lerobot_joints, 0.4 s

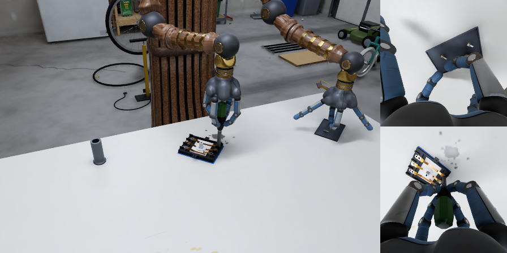R joints 13 6 -33 93 1 -97 -16, 567 -105 140, 3 -2 -100, 82 58 1, 26, tips 0 -23 178, 25 0 178, 0 23 178, -21 0 179. L joints 18 18 -5 63 2 -81 -51, 646 387 47, 0 0 -100, -79 61 0, 13, tips 0 17 163, 146 0 158, 0 -16 163, -145 0 159. Torso joints 627. Base. Camera 1401 -571 745, -77 32 -56, 38 93 1
{"right_j1.pos": 13.1, "right_j2.pos": 6.1, "right_j3.pos": -32.6, "right_j4.pos": 93.4, "right_j5.pos": 1.4, "right_j6.pos": -97.1, "right_j7.pos": -15.8, "right_grip.pos": 13, "right_thumb_x.pos": 0.0, "right_thumb_y.pos": -22.8, "right_thumb_z.pos": 177.5, "right_index_x.pos": 24.5, "right_index_y.pos": -0.4, "right_index_z.pos": 177.6, "right_middle_x.pos": 0.3, "right_middle_y.pos": 23.1, "right_middle_z.pos": 178.1, "right_ring_x.pos": -21.5, "right_ring_y.pos": 0.0, "right_ring_z.pos": 178.5, "left_j1.pos": 17.8, "left_j2.pos": 18.3, "left_j3.pos": -5.0, "left_j4.pos": 63.3, "left_j5.pos": 1.5, "left_j6.pos": -81.5, "left_j7.pos": -51.0, "left_grip.pos": 7, "left_thumb_x.pos": 0.0, "left_thumb_y.pos": 16.7, "left_thumb_z.pos": 162.7, "left_index_x.pos": 145.6, "left_index_y.pos": -0.1, "left_index_z.pos": 158.0, "left_middle_x.pos": 0.1, "left_middle_y.pos": -16.3, "left_middle_z.pos": 162.8, "left_ring_x.pos": -144.9, "left_ring_y.pos": 0.2, "left_ring_z.pos": 158.6, "t1.pos": 626.9, "forward.pos": 0.0, "left.pos": 0.0, "turn_left.pos": 0.0}

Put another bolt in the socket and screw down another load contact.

{"right_j1.pos": 13.0, "right_j2.pos": 5.9, "right_j3.pos": -32.6, "right_j4.pos": 92.5, "right_j5.pos": 1.3, "right_j6.pos": -96.0, "right_j7.pos": -15.8, "right_grip.pos": 6, "right_thumb_x.pos": 2.0, "right_thumb_y.pos": 1.0, "right_thumb_z.pos": 162.7, "right_index_x.pos": -13.5, "right_index_y.pos": -0.5, "right_index_z.pos": 151.2, "right_middle_x.pos": 0.3, "right_middle_y.pos": -13.9, "right_middle_z.pos": 152.2, "right_ring_x.pos": 16.5, "right_ring_y.pos": -0.2, "right_ring_z.pos": 151.6, "left_j1.pos": 17.7, "left_j2.pos": 18.4, "left_j3.pos": -5.0, "left_j4.pos": 63.3, "left_j5.pos": 1.5, "left_j6.pos": -81.5, "left_j7.pos": -50.9, "left_grip.pos": 7, "left_thumb_x.pos": 0.0, "left_thumb_y.pos": 16.8, "left_thumb_z.pos": 162.8, "left_index_x.pos": 145.9, "left_index_y.pos": 0.0, "left_index_z.pos": 157.9, "left_middle_x.pos": 0.1, "left_middle_y.pos": -16.6, "left_middle_z.pos": 163.0, "left_ring_x.pos": -145.8, "left_ring_y.pos": 0.3, "left_ring_z.pos": 157.9, "t1.pos": 626.3, "forward.pos": 0.1, "left.pos": 0.0, "turn_left.pos": 0.0}
